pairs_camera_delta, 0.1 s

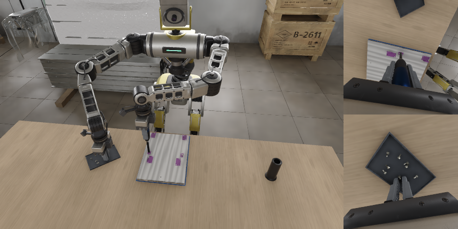R -314 202 1054, 2 78 63, 10 -63 77, 9. L -113 86 985, 3 77 63, 13 -63 76, 31. Base. Camera 1590, -3 -77 -63

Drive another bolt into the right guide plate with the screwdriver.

R: position x=+0 y=+2 z=+2 rotation rx=+0.3 ry=-0.1 rz=+0.0 grip=+1 | L: position x=+0 y=+7 z=+6 grip=-30 | base forward=+0 left=+0 turn_left=+0.0
